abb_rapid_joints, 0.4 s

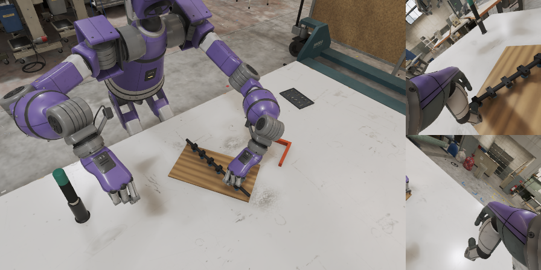R joints 107 68 -56 91 78 -75 10, 581 -372 1022, 0 0 -100, 98 18 0, 21, tips 17 22 106, 17 71 108, 7 44 74, -10 41 66. L joints 95 12 -57 53 84 -74 -59, 607 -5 815, 1 1 -100, -3 100 1, 20, tips 17 -22 106, 17 -71 108, 6 -43 74, -10 -40 66. Torso joints 368. Base. Camera 1003 -459 1596, -57 44 -69, 61 80 1
T_ROB_R: MoveAbsJ [107.3,67.7,-55.9,90.9,78.3,-74.8,9.9], vmax, fine, tool0;
T_ROB_R: g_MoveTo 20.6;
T_ROB_R: Set_thumb [16.6,22.1,106.2];
T_ROB_R: Set_index [16.7,71.4,107.7];
T_ROB_R: Set_middle [6.6,43.9,74.1];
T_ROB_R: Set_ring [-10.3,40.6,65.6];
T_ROB_L: MoveAbsJ [94.6,11.9,-56.8,53.4,84.3,-74.0,-59.3], vmax, fine, tool0;
T_ROB_L: g_MoveTo 19.9;
T_ROB_L: Set_thumb [16.8,-22.4,106.1];
T_ROB_L: Set_index [16.7,-71.3,107.6];
T_ROB_L: Set_middle [6.3,-43.3,74.1];
T_ROB_L: Set_ring [-9.9,-40.2,65.9];
Set_torso [368.1];
Set_base [0.0,0.0,0.0];

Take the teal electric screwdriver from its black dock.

T_ROB_R: g_MoveTo 21.1;
T_ROB_R: Set_thumb [16.8,21.7,106.9];
T_ROB_R: Set_index [16.8,70.6,107.6];
T_ROB_R: Set_middle [6.6,43.5,73.5];
T_ROB_R: Set_ring [-10.3,40.6,65.7];
T_ROB_L: MoveAbsJ [90.2,21.1,-56.3,78.0,82.5,-75.7,-44.2], vmax, fine, tool0;
T_ROB_L: Set_thumb [16.1,-22.1,106.9];
T_ROB_L: Set_index [16.7,-70.9,107.5];
T_ROB_L: Set_middle [6.3,-43.4,73.8];
T_ROB_L: Set_ring [-9.9,-40.4,65.6];
